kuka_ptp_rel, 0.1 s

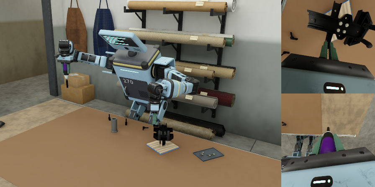R joints 138 70 -78 105 -76 114 -156, 441 -399 311, 2 1 -100, 26 -97 0, 34. L joints 110 64 -73 90 85 -98 -35, 531 438 141, 0 1 -100, 87 50 0, 7. Torso joints 361. Base. Camera 1860 1189 822, -80 -51 -31, -54 84 2

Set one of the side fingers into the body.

R: GRIP(0.2)
L: PTP_REL {A1 -0.23, A2 -0.01, A3 -0.04, A4 0.00, A5 -0.10, A6 0.25, A7 0.00}
L: GRIP(0.0)
